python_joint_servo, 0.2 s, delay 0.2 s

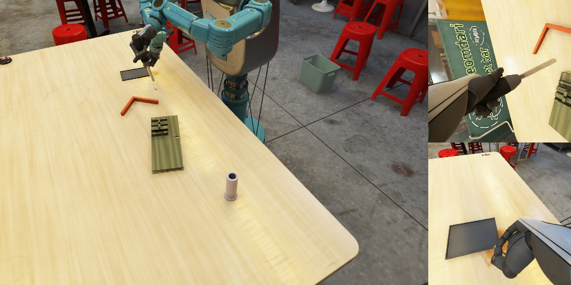R joints 83 24 -97 104 61 -102 -128, 482 -150 55, 62 -1 -78, -62 -61 -49, 0, tips 18 39 106, 19 52 107, 7 45 63. L joints 103 34 -85 108 40 -99 17, 587 212 288, 27 74 -62, -87 46 16, 0, tips 67 -96 78, 21 -32 72, 5 -29 60. Torso joints 255. Base. Camera 839 1181 833, -36 -61 -71, -87 50 1
right.servo_j([1.454, 0.421, -1.700, 1.815, 1.072, -1.772, -2.228])
right.gripper.move(0.000)
right.move_thumb(0.018, 0.039, 0.106)
right.move_index(0.019, 0.052, 0.107)
right.move_middle(0.007, 0.045, 0.063)
left.servo_j([1.792, 0.586, -1.486, 1.883, 0.701, -1.731, 0.304])
left.gripper.move(0.000)
left.move_thumb(0.067, -0.096, 0.078)
left.move_index(0.021, -0.032, 0.072)
left.move_middle(0.005, -0.029, 0.060)
torso.move(0.255)
base.move(0.000, 0.000, 0.000)

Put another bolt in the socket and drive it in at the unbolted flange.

right.servo_j([1.462, 0.371, -1.805, 1.895, 0.894, -1.771, -2.219])
right.move_thumb(0.019, 0.042, 0.105)
right.move_index(0.020, 0.048, 0.105)
left.servo_j([1.773, 0.523, -1.469, 1.804, 0.747, -1.767, 0.338])
left.move_thumb(0.065, -0.096, 0.080)
left.move_index(0.021, -0.031, 0.065)
left.move_middle(0.005, -0.035, 0.057)
